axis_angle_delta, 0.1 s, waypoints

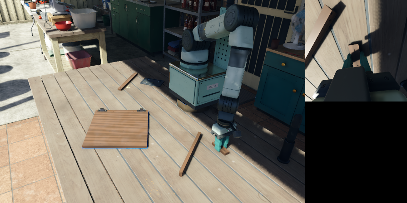R 142 377 14, 0 0 -100, -100 3 0, 25. Camera 830 963 729, -43 -75 -49, -87 50 0

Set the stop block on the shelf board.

position: 0.0 0.0 0.3; rotation: 0.19 -0.11 0.98 0.1; gripper: 0.0
